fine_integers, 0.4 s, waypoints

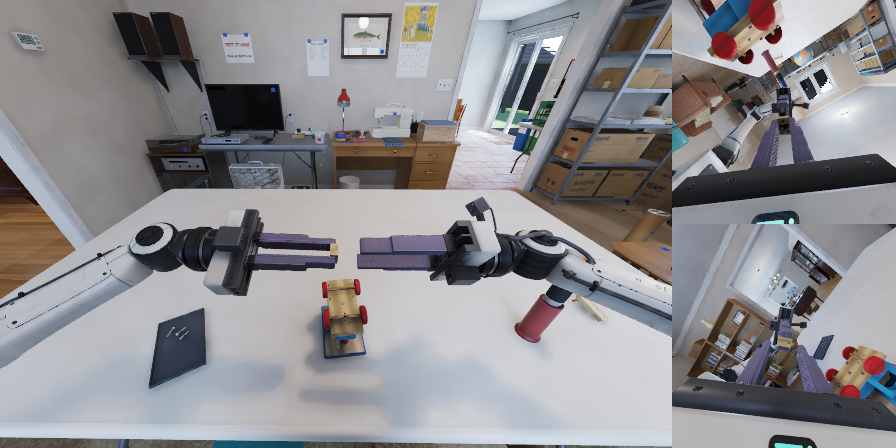R 429 -47 260, 1 100 -1, 44 -1 -90, 49. L 431 12 260, -1 -100 -4, 92 -2 39, 19. Base. Camera 160 0 490, 84 0 -54, 0 -100 0
42888,-4727,25995,-15472,-3554,-3614,4864,43125,1249,25997,14104,9274,-9065,1938,0,0,0

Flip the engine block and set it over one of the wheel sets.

42863,-4718,26015,-15468,-3561,-3617,4864,43219,471,26098,13939,8608,-8732,14,-14,0,2
